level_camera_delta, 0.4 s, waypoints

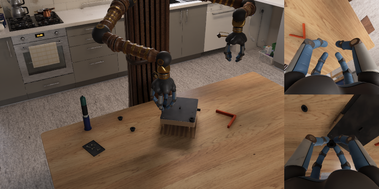R 86 869 1325, 0 100 1, 94 0 -34, 28, tips 0 -24 179, 24 -1 179, 0 23 180, -24 0 178. L 574 773 1724, 0 100 0, -43 0 90, 44, tips 0 32 179, 32 0 179, 0 -32 179, -32 0 179. Base. Camera 1832, -2 51 86, 100 4 0

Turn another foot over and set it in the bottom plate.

R500508500500500500486t500508496i491500496m499487494r511500494 L500501501500500500501t500499500i501500500m500499500r500500500 B500500500
